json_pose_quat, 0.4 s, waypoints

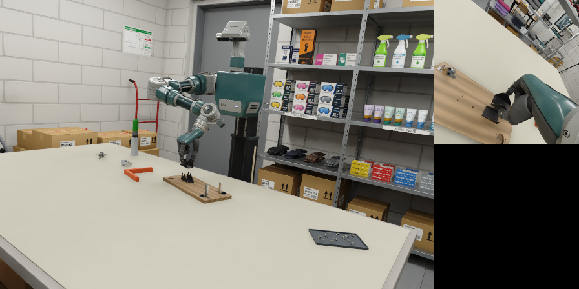R 488 100 105, 0 -2 -100, 97 -26 0, 15, tips 15 25 124, 15 66 126, 7 45 63, -10 43 56, -22 42 51. Base. Camera 1477 979 420, -79 -59 -18, -61 79 9
{"arm": {"position": [0.488, 0.100, 0.105], "rotation": [0.007, 0.794, 0.607, -0.007], "gripper": 0.015, "thumb": [0.015, 0.025, 0.124], "index": [0.015, 0.066, 0.126], "middle": [0.007, 0.045, 0.063], "ring": [-0.010, 0.043, 0.056], "little": [-0.022, 0.042, 0.051]}, "base": [0.000, 0.000, 0.000]}

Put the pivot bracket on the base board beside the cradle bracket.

{"arm": {"position": [0.488, 0.100, 0.106], "rotation": [0.007, 0.795, 0.607, -0.007], "gripper": 0.000, "thumb": [0.016, 0.036, 0.122], "index": [0.017, 0.055, 0.122], "little": [-0.021, 0.042, 0.051]}, "base": [-0.001, 0.073, 0.000]}
